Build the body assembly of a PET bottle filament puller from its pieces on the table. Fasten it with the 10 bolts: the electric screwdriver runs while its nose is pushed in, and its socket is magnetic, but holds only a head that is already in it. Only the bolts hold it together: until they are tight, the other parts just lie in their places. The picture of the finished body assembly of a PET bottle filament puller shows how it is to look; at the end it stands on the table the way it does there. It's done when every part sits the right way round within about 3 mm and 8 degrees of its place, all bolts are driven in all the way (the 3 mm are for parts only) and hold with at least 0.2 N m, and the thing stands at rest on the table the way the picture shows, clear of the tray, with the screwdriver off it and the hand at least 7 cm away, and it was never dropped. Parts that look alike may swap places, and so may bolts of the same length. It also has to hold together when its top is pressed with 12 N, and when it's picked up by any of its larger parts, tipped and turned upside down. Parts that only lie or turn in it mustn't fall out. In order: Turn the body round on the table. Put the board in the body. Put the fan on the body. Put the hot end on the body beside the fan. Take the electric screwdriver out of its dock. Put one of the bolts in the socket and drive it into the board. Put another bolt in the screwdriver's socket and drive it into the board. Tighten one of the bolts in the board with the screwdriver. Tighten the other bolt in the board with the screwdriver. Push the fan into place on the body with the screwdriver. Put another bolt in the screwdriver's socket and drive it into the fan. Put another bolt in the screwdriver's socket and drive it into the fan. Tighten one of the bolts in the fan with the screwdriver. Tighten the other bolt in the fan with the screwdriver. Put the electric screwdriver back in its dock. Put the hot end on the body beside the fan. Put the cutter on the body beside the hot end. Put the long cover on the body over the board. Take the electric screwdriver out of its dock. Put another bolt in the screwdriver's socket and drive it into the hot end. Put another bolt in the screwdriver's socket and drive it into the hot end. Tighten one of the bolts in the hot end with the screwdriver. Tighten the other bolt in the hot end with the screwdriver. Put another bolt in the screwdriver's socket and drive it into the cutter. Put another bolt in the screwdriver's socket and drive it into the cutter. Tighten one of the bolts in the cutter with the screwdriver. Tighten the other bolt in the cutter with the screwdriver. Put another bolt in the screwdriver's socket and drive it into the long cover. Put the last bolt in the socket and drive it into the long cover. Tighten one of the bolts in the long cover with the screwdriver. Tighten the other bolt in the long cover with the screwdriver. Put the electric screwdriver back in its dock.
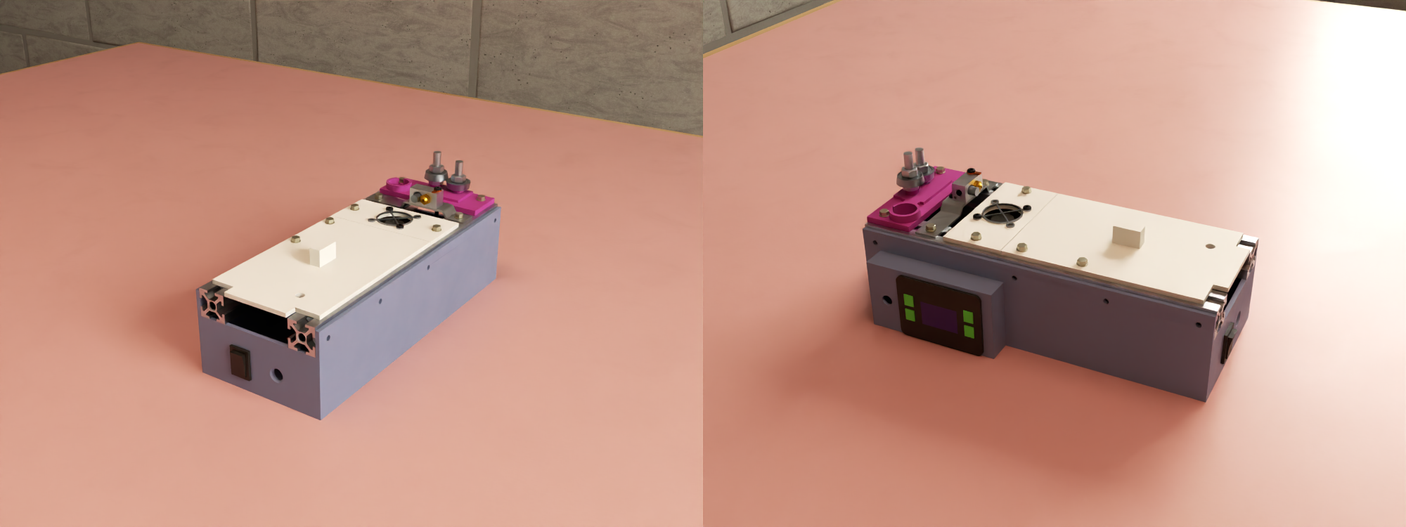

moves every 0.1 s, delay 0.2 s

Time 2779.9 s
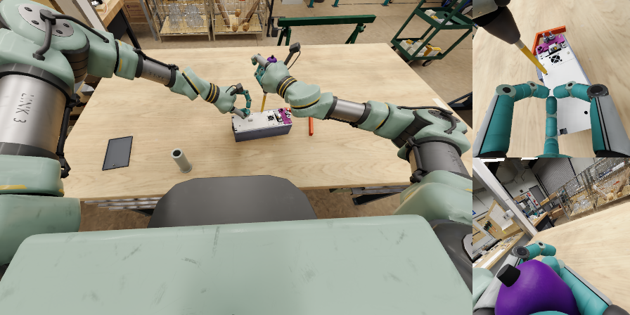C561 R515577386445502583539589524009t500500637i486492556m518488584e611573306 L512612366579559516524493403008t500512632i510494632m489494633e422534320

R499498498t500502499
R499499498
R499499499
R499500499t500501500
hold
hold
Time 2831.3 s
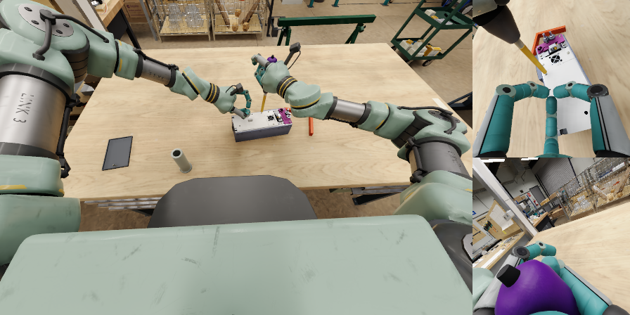C561 R515577386445502583539589524009t500500636i486492556m518488584e611573306 L512612366579559516524493403008t500512632i510494632m489494633e422534320

R498500499t500501499
R499500499
hold
hold
hold
hold
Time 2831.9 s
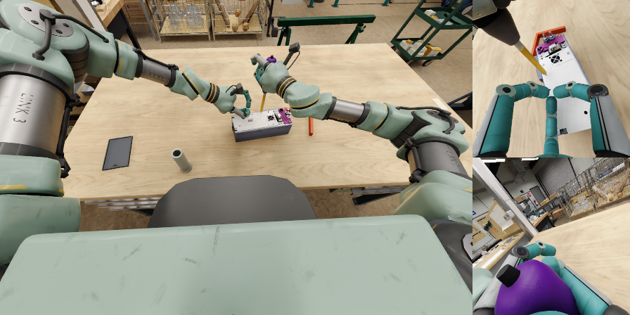C561 R515577386445502583539589524009t500500636i486492556m518488584e610573307 L512612366579559516524493403008t500512632i510494632m489494633e421534320

hold
hold
Rt500502500
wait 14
Rt500502498
hold
hold
hold
hold
hold
Rt500501500
hold
hold
hold
hold
R500499498
R500498498
R500497498
R500496498
hold
hold
R499497499
hold
R499499499
hold
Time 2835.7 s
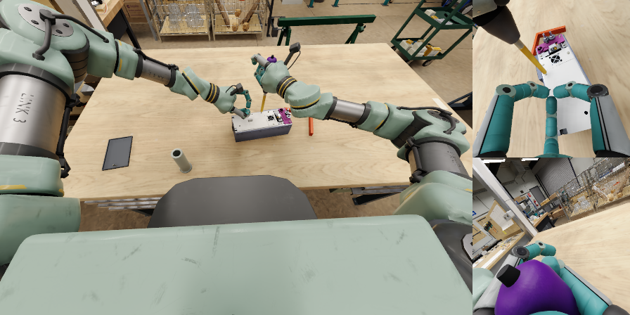C561 R515577386445501583539589524009t500499636i486492556m518488584e611573306 L512612366579559516524493403008t500512632i510494632m489494633e421534320

R499499499
hold
hold
hold
hold
hold
hold
hold
hold
hold
Rt500502499
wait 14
Rt500502500
hold
hold
hold
hold
hold
hold
R500497499
hold
R500496498t500502498
hold
R499497498
R499499499
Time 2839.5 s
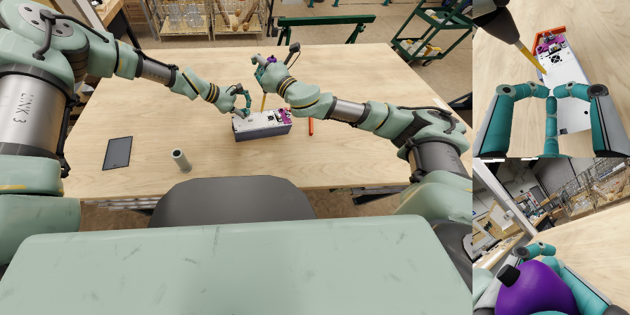C561 R515577386445502583539589524009t500500637i486492556m518488584e611573306 L512612366579559516524493403008t500512632i510494632m489494633e422534320

hold
hold
R499499499
Rt500501500
hold
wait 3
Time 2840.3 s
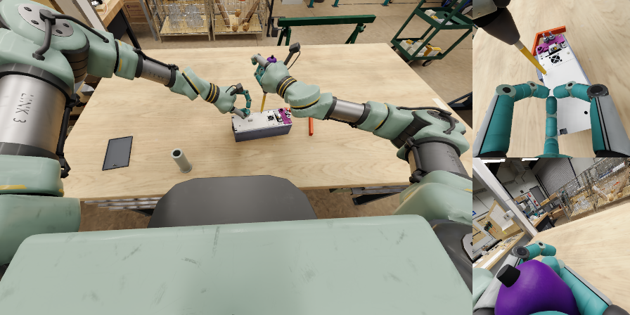C561 R515577386445502583539589524009t500499636i486492556m518488584e611573306 L512612366579559516524493403008t500512632i510494632m489494633e421534320

hold
R500499498
hold
hold
hold
hold
hold
hold
hold
hold
hold
hold
hold
Rt500502499
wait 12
R499498498
R499497498
hold
hold
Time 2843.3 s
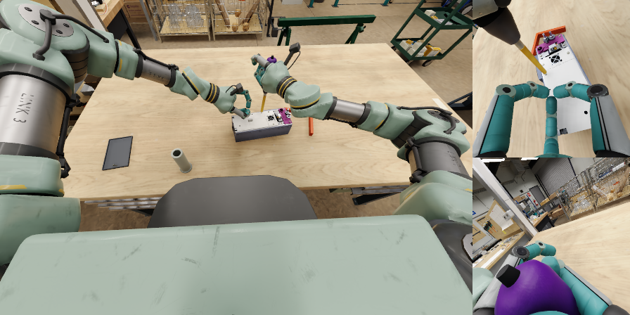C561 R515577386445502583539589524009t500499636i486492556m518488584e611573307 L512612366579559516524493403008t500512632i510494632m489494633e422534320

hold
R499498498
R499499498
hold
R500500499
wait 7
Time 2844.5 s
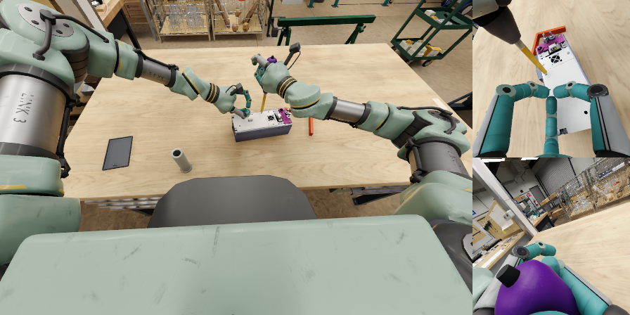C561 R515577386445502583539589524009t500500636i486492556m518488584e611573306 L512612366579559516524493403008t500512632i510494632m489494633e422534320

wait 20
Rt500503499
hold
hold
R499498499
R499497499t500502499
hold
R499496499
R499497498t500501499
R498498498
hold
R499499499
R499500499
hold
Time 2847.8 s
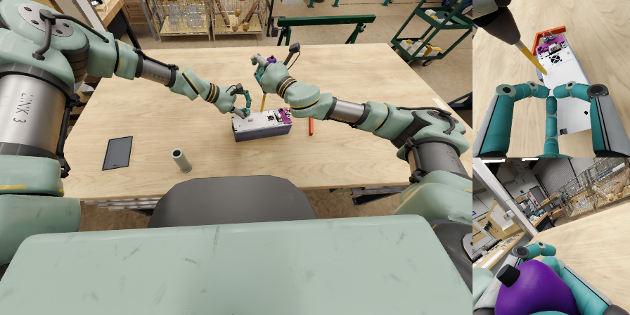C561 R515577386445501583539589524009t500500636i486492556m518488584e611573306 L512612366579559516524493403008t500512632i510494632m489494633e421534320

Rt500501500
hold
hold
hold
hold
Rt500502499
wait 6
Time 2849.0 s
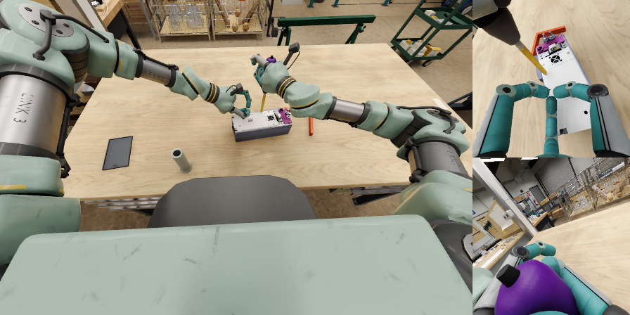C561 R515577386445502583539589524010t500499637i486492556m518488584e610573307 L512612366579559516524493403008t500512632i510494632m489494633e422534320

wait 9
Rt500503499
hold
hold
hold
hold
Rt500502499
hold
hold
hold
R500498499t500501499
R500497499
R500496499
R501496500
hold
R500498499
hold
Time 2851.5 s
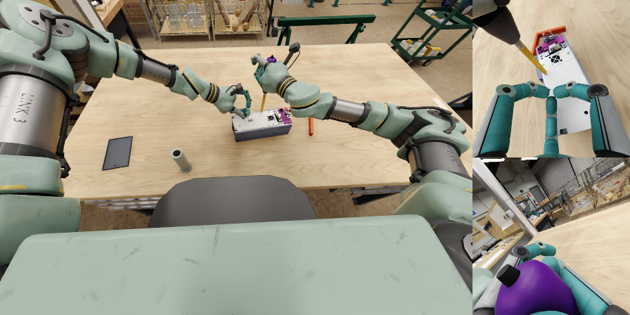C561 R515577386445502583539589524009t500499636i486492556m518488584e611573306 L512612366579559516524493403008t500512632i510494632m489494633e422534320

R499499499
R499500499
hold
hold
hold
hold
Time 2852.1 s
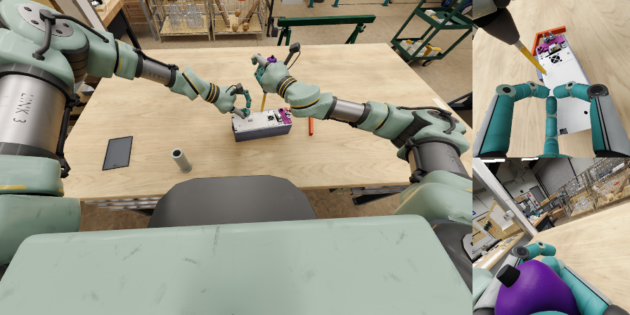C561 R515577387445502583539589524009t500499636i486492556m518488584e611573307 L512612366579559516524493403008t500512632i510494632m489494633e422534320

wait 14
Rt500502499
hold
hold
hold
hold
hold
hold
hold
hold
hold
hold
hold
hold
hold
R500498499
R500497499
R500495498
R500494498
hold
R499494498
R499493498
R499492499
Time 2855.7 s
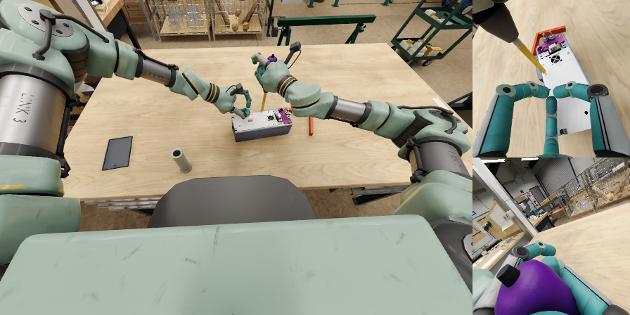C561 R515576386445502583539589524009t500499636i486492556m518488584e611573306 L512612366579559516524493403008t500512632i510494632m489494633e421534320

R500493499
R499494498
hold
hold
hold
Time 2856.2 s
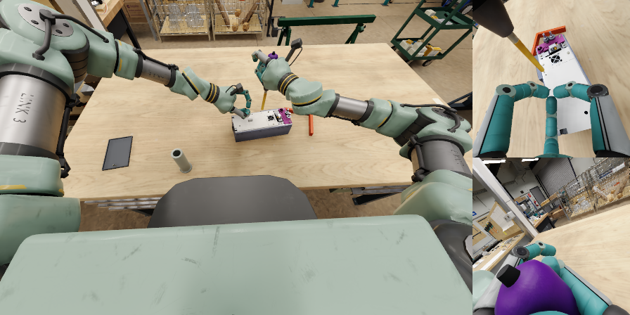C561 R515574386445501583539589524009t500499636i486492556m518488584e611571307 L512612366579559516524493403008t500512632i510494632m489494633e422534320

hold
hold
hold
hold
hold
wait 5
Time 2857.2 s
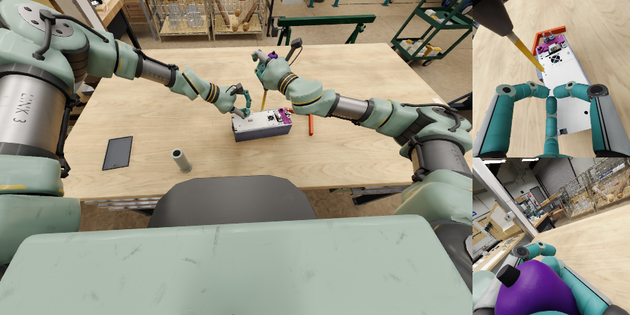C561 R515574386445501583539589524009t500499636i486492556m518488584e611571307 L512612366579559516524493403008t500512632i510494632m489494633e421534320

hold
hold
hold
hold
hold
Rt500503499
hold
hold
hold
hold
Rt500502500
Rt500501500
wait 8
Rt500502498
hold
hold
hold
hold
hold
Rt500501500
hold
hold
hold
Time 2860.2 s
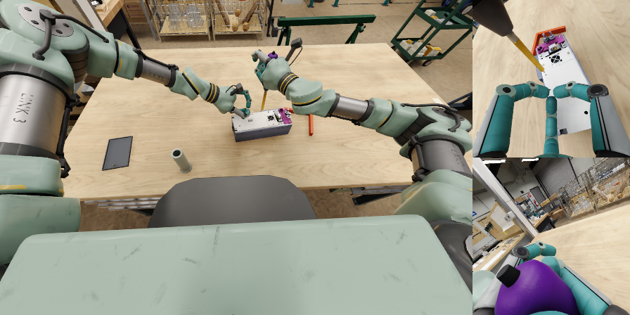C561 R515574386445501583539589524009t500500636i486492556m518488584e611571307 L512612366579559516524493403008t500512632i510494632m489494633e421534320

hold
hold
hold
hold
hold
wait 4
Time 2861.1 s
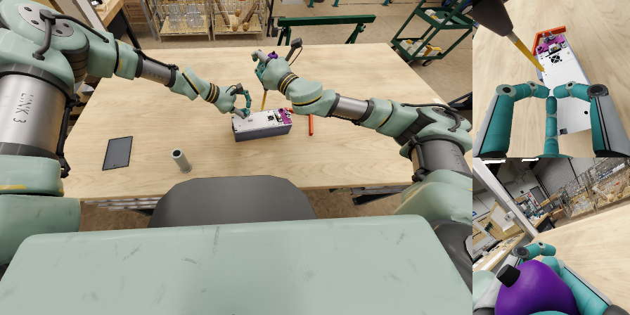C561 R515574386445501583539589524009t500499637i486492556m518488584e611571307 L512612366579559516524493403008t500512632i510494632m489494633e421534320

hold
hold
hold
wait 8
Rt500502499
hold
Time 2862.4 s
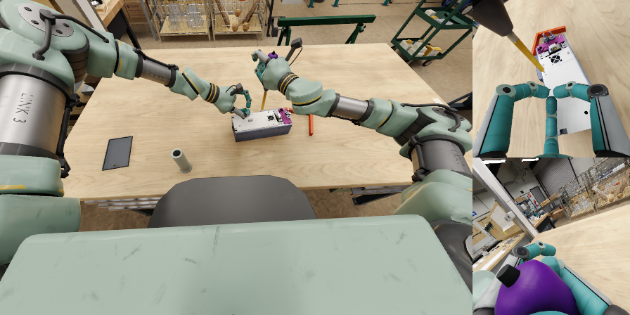C561 R515574386445501583539589524009t500499637i486492556m518488584e611571307 L512612366579559516524493403008t500512632i510494632m489494633e421534320

hold
hold
hold
hold
hold
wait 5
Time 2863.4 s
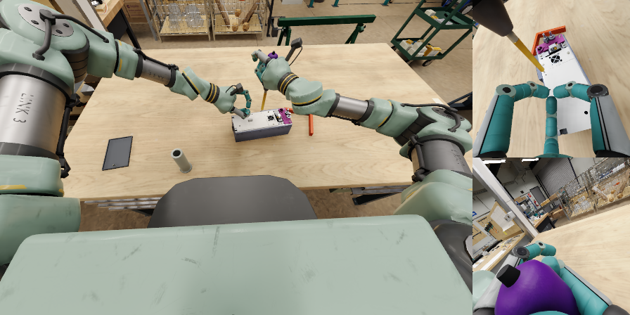C561 R515574386445501583539589524009t500500636i486492556m518488584e611571307 L512612366579559516524493403008t500512632i510494632m489494633e421534320

hold
hold
hold
hold
hold
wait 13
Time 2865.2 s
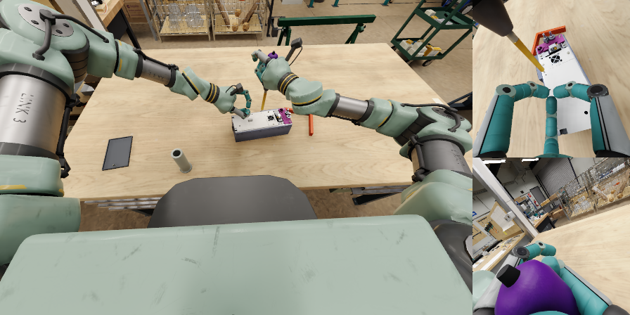C561 R515574386445501583539589524009t500500636i486492556m518488584e611571307 L512612366579559516524493403008t500512632i510494632m489494633e421534320

hold
hold
hold
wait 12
Rt500501499
hold
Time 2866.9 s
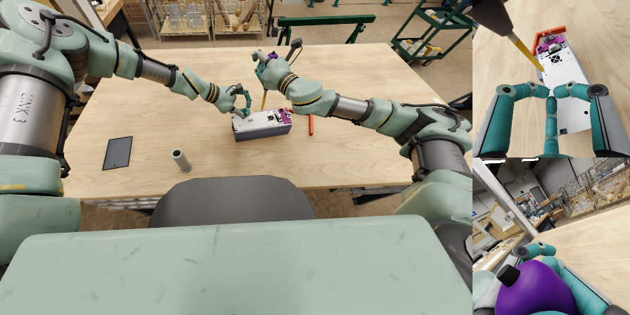C561 R515574386445501583539589524009t500500636i486492556m518488584e611571307 L512612366579559516524493403008t500512632i510494632m489494633e421534320

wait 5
Rt500502499
hold
hold
hold
hold
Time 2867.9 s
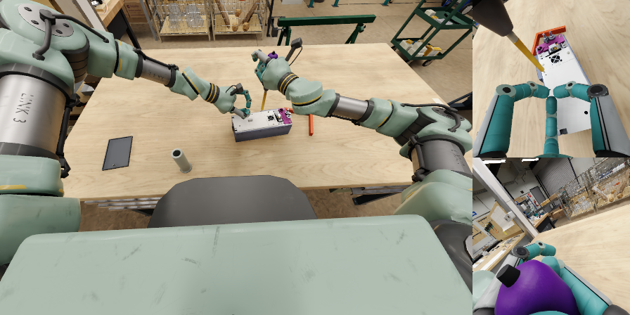C561 R515574386445501583539589524009t500499636i486492556m518488584e611571307 L512612366579559516524493403008t500512632i510494632m489494633e421534320

hold
hold
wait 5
Rt500502500
hold
hold
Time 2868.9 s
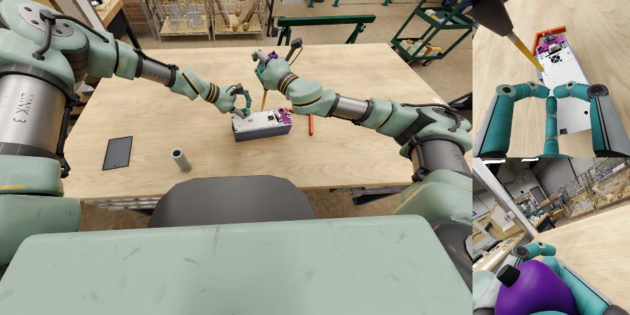C561 R515574386445501583539589524009t500499636i486492556m518488584e611571307 L512612366579559516524493403008t500512632i510494632m489494633e421534320

hold
hold
hold
hold
hold
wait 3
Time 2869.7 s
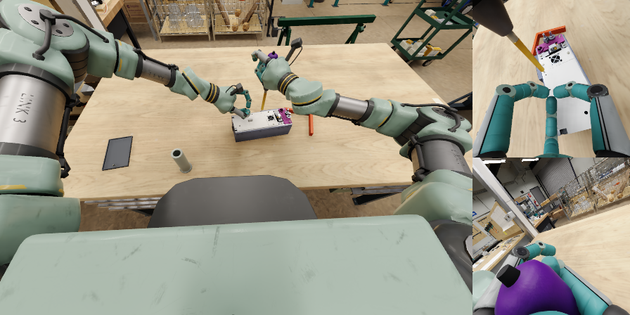C561 R515574386445501583539589524009t500499637i486492556m518488584e611571307 L512612366579559516524493403008t500512632i510494632m489494633e421534320

Rt500503498
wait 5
R499499499t500501500
R499500500
R499502500
R499503500
R499503500
R498502500
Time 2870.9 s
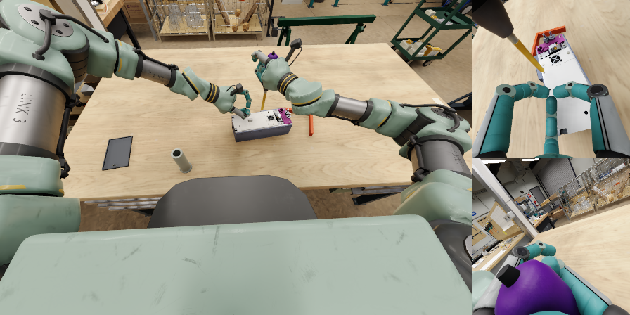C561 R515575387445501583539589524009t500500637i486492556m518488584e611572307 L512612366579559516524493403008t500512632i510494632m489494633e421534320

hold
R499500498
hold
hold
hold
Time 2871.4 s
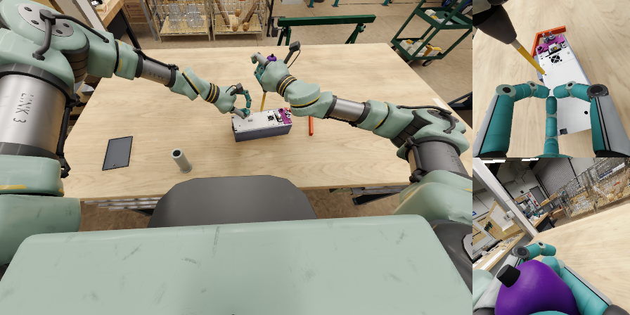C561 R515576387445501583539589524009t500500637i486492556m518488584e610573307 L512612366579559516524493403008t500512632i510494632m489494633e421534320

hold
hold
hold
hold
hold
hold
hold
hold
hold
Rt500501499
hold
hold
hold
hold
hold
hold
Rt500502499
Ri525521463
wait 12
R500499499
Rt500503499
R500500499
hold
R499500498
hold
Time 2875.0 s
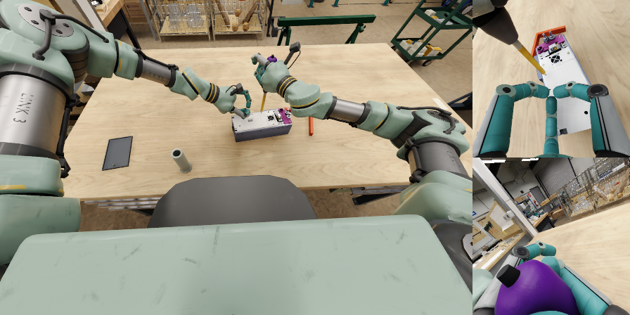C561 R515577387445501583539589524009t500500636i486492556m518488584e611573306 L512612366579559516524493403008t500512632i510494632m489494633e421534320

hold
R499498499t500501499
hold
hold
hold
hold
Rt500502500
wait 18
Rt500501498
hold
hold
hold
Rt500502500
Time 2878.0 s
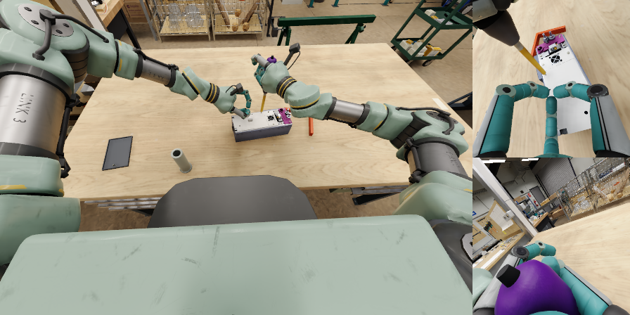C561 R515577387445501583539589524009t500499636i486492556m518488584e610574306 L512612366579559516524493403008t500512632i510494632m489494633e421534320

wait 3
Ri525520463
hold
R500499499
R500500498
hold
R499500498
hold
hold
R499499499
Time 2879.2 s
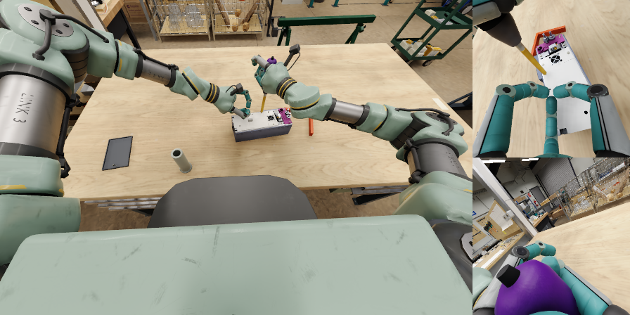C561 R515578387445501583539589524009t500499636i486492556m518488584e611574306 L512612366579559516524493403008t500512632i510494632m489494633e421534320

hold
R499499499
hold
R499498499
hold
hold
R499498499
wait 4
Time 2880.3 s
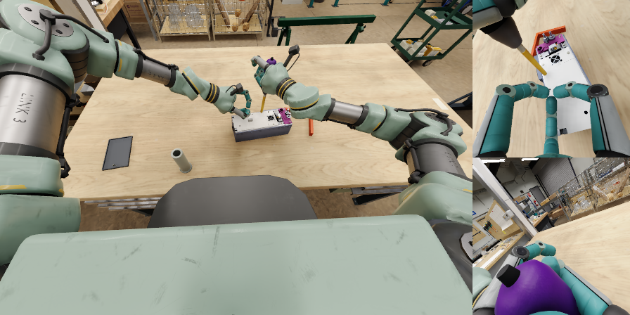C561 R515579387445501583539589524009t500500636i486492556m518488584e610574306 L512612366579559516524493403008t500512632i510494632m489494633e421534320

hold
hold
hold
hold
Rt500503499
hold
hold
hold
Rt500502499
hold
hold
R499499499t500501499
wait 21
Rt500501500
hold
hold
hold
hold
Rt500502499
hold
hold
hold
hold
hold
hold
hold
hold
hold
R498499499
R497500500
hold
R498501499t500503499
R499501499
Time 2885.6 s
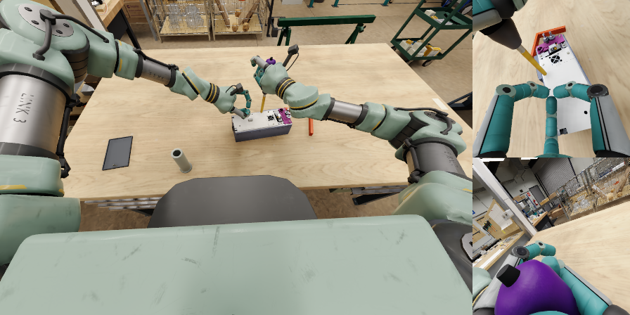C561 R515579387445502583539589524010t500499637i486492556m518488584e610574307 L512612366579559516524493403008t500512632i510494632m489494633e422534320

hold
R499501499
hold
R499501499t500502499
hold
hold
R499501499
hold
Rt500501499
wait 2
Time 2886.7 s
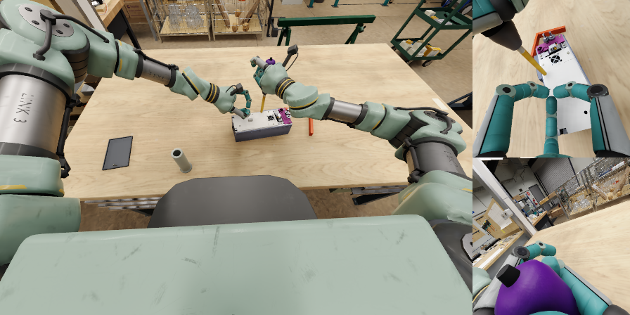C561 R515579388445503583540589523009t500500637i486492556m518488584e610574307 L512612366579559516524493403008t500512632i510494632m489494633e422534321

hold
hold
hold
hold
hold
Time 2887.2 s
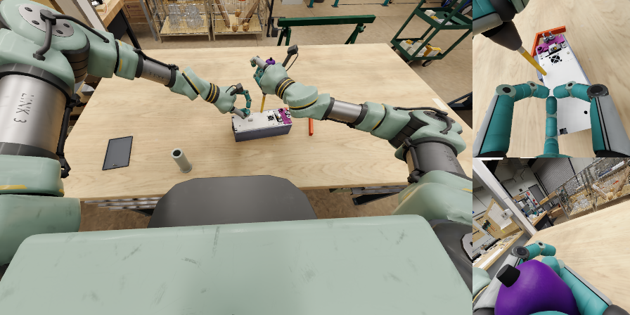C561 R515579388445503583540589523010t500499636i486492556m518488584e610574307 L512612366579559516524493403008t500512632i510494632m489494633e422534321

hold
hold
hold
hold
hold
Rt500502499
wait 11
R499502499
Rt500503499
hold
hold
hold
hold
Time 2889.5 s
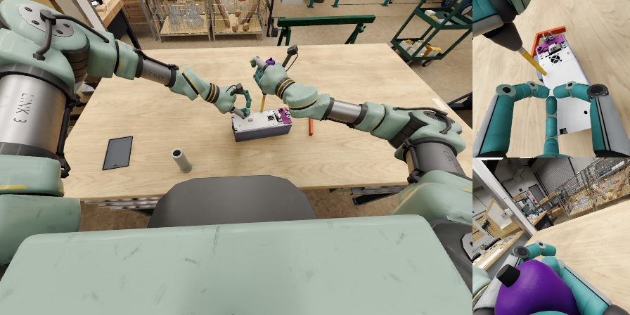C561 R514580388445503583540589523009t500500636i486492556m518488584e610574307 L512612366579559516524493403008t500512632i510494632m489494633e422534321

Rt500502499
hold
hold
hold
Rt500501499
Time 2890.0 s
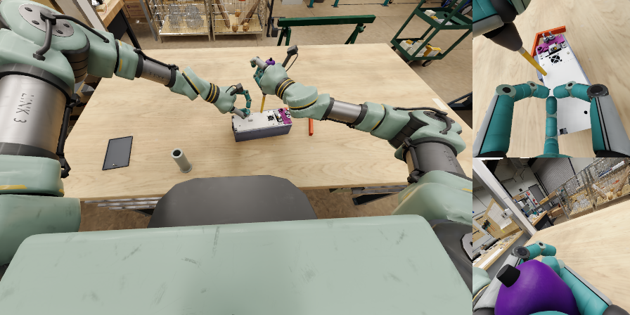C561 R514580388445503583540589523009t500500636i486492556m518488584e610574307 L512612366579559516524493403008t500512632i510494632m489494633e422534321

hold
hold
hold
hold
hold
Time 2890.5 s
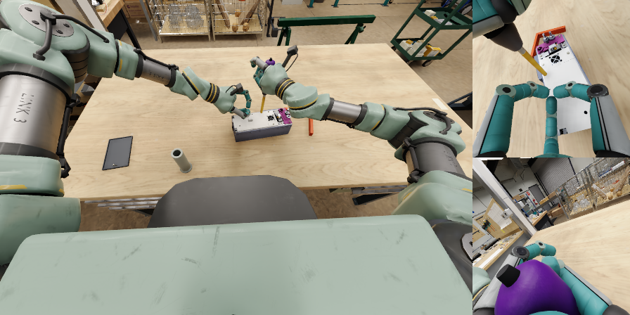C561 R514580388445503583540589523009t500499636i486492556m518488584e610574307 L512612366579559516524493403008t500512632i510494632m489494633e422534321

hold
hold
Rt500502500
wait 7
R499499499
R500500499
Rt500502498
hold
hold
hold
hold
R499501498
hold
hold
Rt500502500
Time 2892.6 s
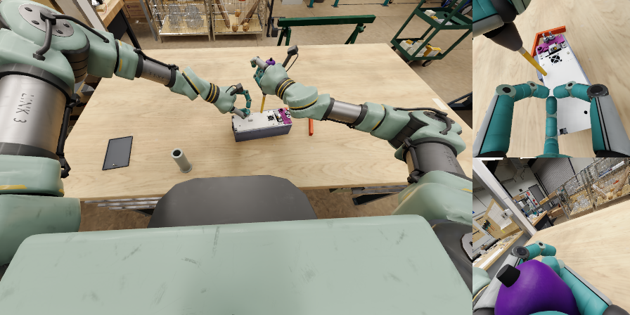C561 R515580388445503583539589523009t500500636i486492556m518488584e610574307 L512612366579559516524493403008t500512632i510494632m489494633e422534321

hold
R500500499
R500499499
R500496498
R501487497
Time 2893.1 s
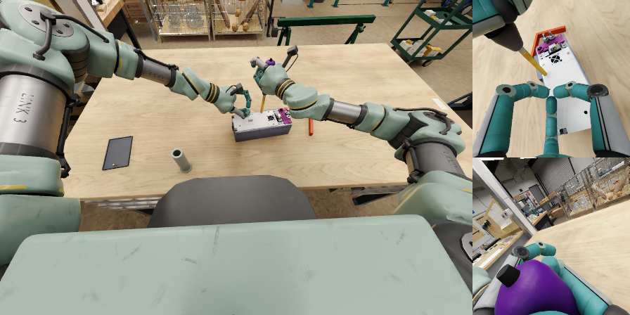C561 R515580387445503583540589523009t500500637i486492556m518488584e610574307 L512612366579559516524493403008t500512632i510494632m489494633e422534321

R501481497
R501481497
hold
R499496498
hold
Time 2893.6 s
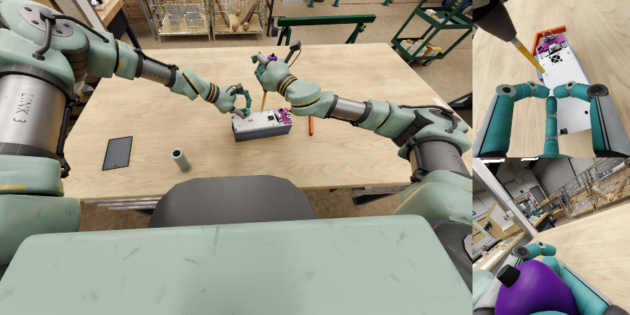C561 R515575387445501583539589524009t500500637i486492556m518488584e611572306 L512612366579559516524493403008t500512632i510494632m489494633e421534320

hold
hold
hold
hold
hold
hold
Rt500501499
hold
hold
hold
hold
hold
hold
Rt500502499
hold
hold
hold
hold
hold
hold
hold
hold
hold
hold
hold
Rt500503499
hold
hold
hold
hold
hold
Rt500501499
hold
hold
hold
hold
hold
hold
hold
hold
hold
hold
hold
hold
hold
hold
hold
hold
hold
hold
hold
hold
Rt500501500
hold
hold
hold
hold
hold
hold
Rt500502499
hold
hold
hold
hold
hold
hold
hold
hold
hold
hold
hold
hold
hold
hold
hold
hold
hold
Rt500503499
hold
hold
hold
hold
Rt500502499
hold
Rt500501499
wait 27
Rt500501500
hold
hold
hold
hold
hold
hold
hold
hold
Rt500502499i525521463
hold
hold
hold
hold
hold
hold
hold
hold
hold
hold
R499496499 L498498498t500504500i504498500m496497500
R499488498 L490495496500501501500t500513501i511494500m489493500
R497479498 L480491493499502502500t500504500i504498500m497498500
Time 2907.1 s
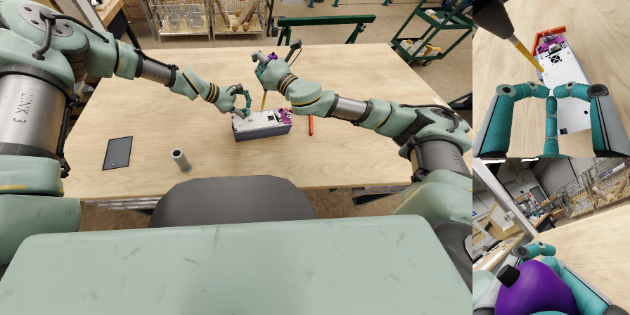C561 R515575387445501583539589524010t500499637i486492556m518488584e611572307 L512612366579559516524493403008t500512632i510494632m489494633e421534320

R486473497 L467486490499502504500t500508500i508495500m492495500
R471470497 L457484488499503506500t500502500i503498500m497499500
R456471498 L449483486499504507500t500511500i510494500m490494500
R447473499t500503498 L444484485498504507500t500502500i502499500m498499500
R444475499499501499500 L442486485497504507500t500508501i508496502m492495502e474477481
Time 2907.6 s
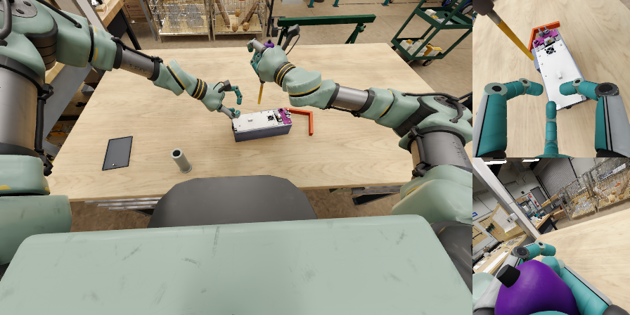C561 R507564386444501583538589524010t500499637i486492556m518488584e605565313 L497607362575564512521494402032t500524633i521488632m479488633e414523315

R442475498 L441488486497505508500t500508506i513493511m487493511e469487480
R442475498 L441491486498505508500t500523514i516491512m484491512e465495479
R442476499 L441493486498505508500t500525512i520488510m479488510e466499479
R442477500499500500500 L441494485498505508500t500529507i524486505m476486505e467502479
R442477499t500501500 L441496485497505508500t500524501i524486502m476486502
